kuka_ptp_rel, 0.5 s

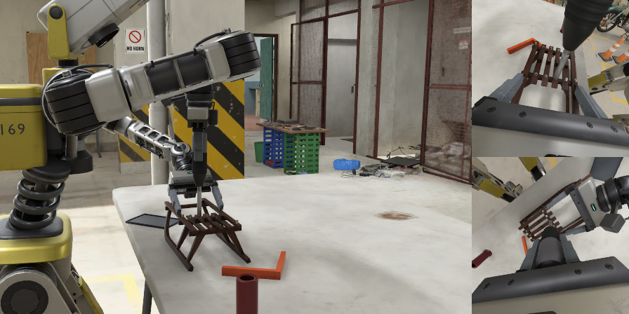R joints 107 3 -95 97 -73 84 -68, 339 70 249, -2 1 -100, 34 94 0, 37. L joints 53 66 -84 115 -55 34 -76, 347 104 107, 3 -85 -52, -100 -3 0, 103. Torso joints 403. Base. Camera 22 -1134 447, 32 93 -16, 95 -32 0

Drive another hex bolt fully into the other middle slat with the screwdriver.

R: PTP_REL {A1 -0.30, A2 -0.01, A3 -0.25, A4 0.05, A5 -0.32, A6 -0.25, A7 0.01}
R: GRIP(27.2)
